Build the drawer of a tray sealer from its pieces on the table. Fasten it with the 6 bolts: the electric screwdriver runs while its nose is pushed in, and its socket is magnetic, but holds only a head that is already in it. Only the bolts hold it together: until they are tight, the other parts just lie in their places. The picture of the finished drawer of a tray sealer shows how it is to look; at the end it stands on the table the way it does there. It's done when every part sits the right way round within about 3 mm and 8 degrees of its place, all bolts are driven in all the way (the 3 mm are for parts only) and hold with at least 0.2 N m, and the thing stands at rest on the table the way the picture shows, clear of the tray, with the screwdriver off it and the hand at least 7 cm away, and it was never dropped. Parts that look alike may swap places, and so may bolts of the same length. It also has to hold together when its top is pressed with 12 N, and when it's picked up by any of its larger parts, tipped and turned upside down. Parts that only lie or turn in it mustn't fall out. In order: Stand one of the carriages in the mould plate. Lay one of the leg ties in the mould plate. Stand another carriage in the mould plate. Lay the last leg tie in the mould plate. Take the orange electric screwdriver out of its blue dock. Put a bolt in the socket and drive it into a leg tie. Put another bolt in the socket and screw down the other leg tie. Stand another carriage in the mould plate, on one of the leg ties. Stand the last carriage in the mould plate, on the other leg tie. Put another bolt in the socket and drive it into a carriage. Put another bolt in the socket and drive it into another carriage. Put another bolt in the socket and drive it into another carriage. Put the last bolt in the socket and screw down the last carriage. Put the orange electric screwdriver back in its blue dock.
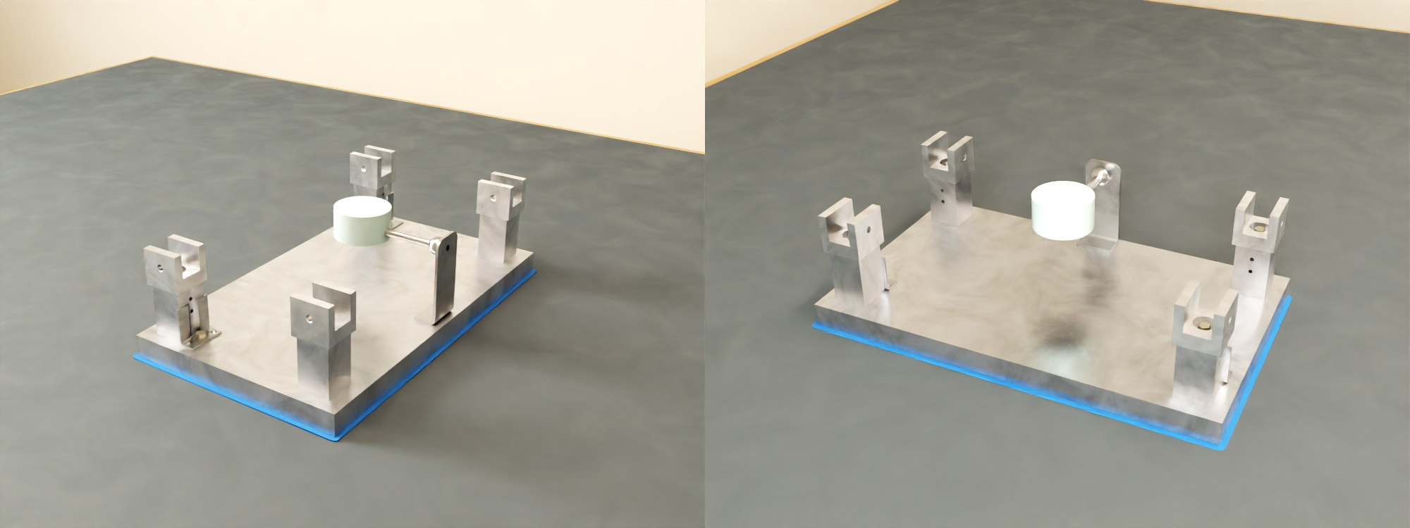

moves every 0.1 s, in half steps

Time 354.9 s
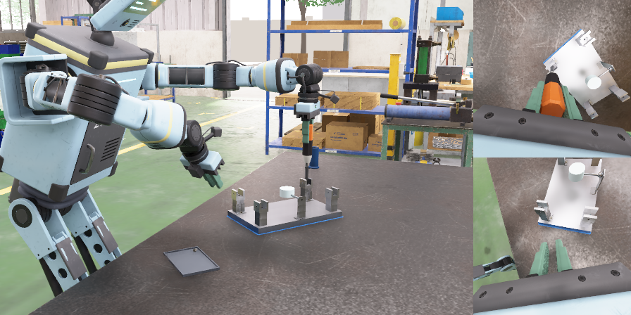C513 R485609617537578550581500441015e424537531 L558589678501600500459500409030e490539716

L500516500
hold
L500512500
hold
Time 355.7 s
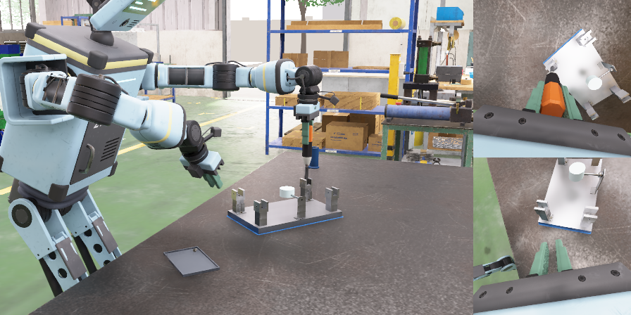C513 R485609617537578550581500441015e424537531 L558590678501600500459500409030e490539716

L502514499
hold
L500514500
hold
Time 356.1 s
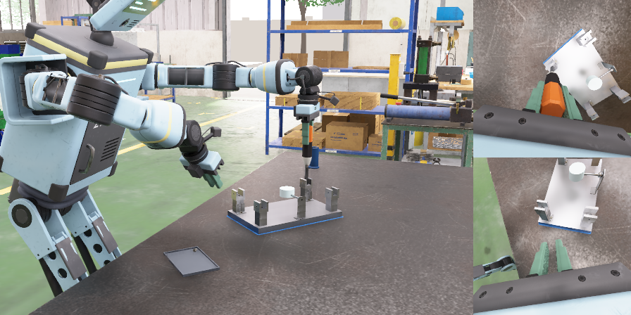C513 R485609617537578550581500441015e424537531 L558590678501600500459500409030e490540715

hold
L503514501
R502500499
L500514500
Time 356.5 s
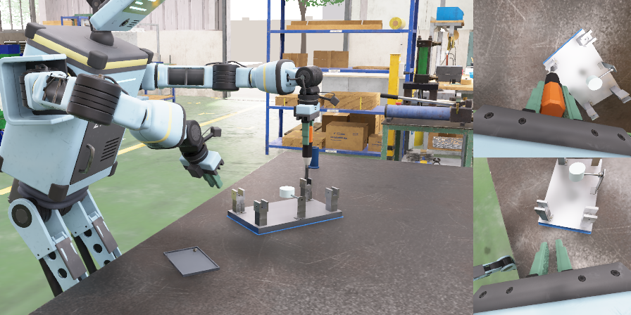C513 R485609617537578550581500441015e424537531 L558591678501600500459500409030e490540715

L500514500
hold
hold
L502514499
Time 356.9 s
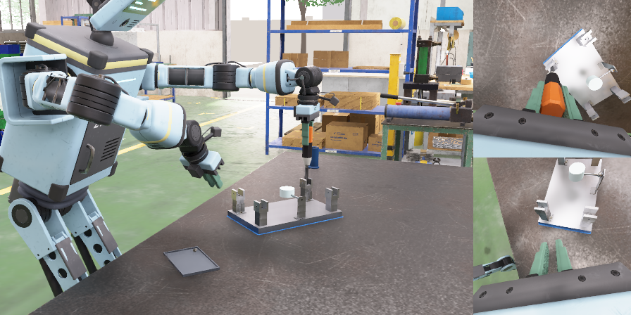C513 R485609617537578550581500441015e424537531 L558591678501600500459500409030e490540716

L502516499
hold
hold
hold
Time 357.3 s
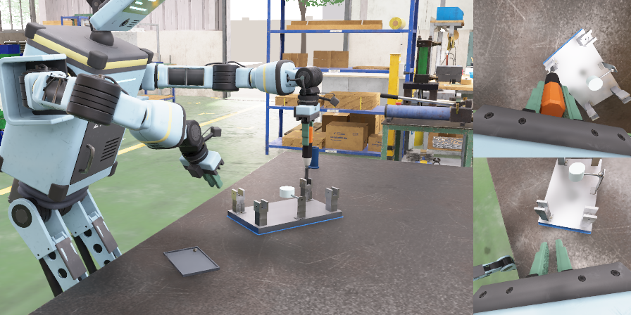C513 R485609617537578550581500441015e424537531 L558591678501600500459500409030e490540715

hold
hold
hold
L500514500
